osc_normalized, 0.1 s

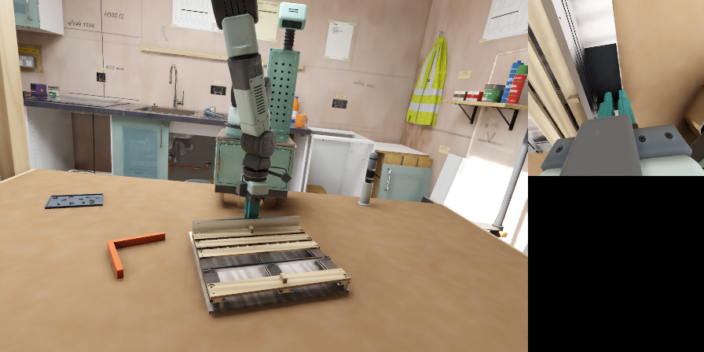R 263 -2 799, 0 0 -100, -95 -33 0, 12. Camera 1062 -43 1160, -96 8 -27, 5 99 11

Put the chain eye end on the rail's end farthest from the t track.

[0.000, 0.000, 0.000, 0.000, 0.000, 0.000, 0.81]
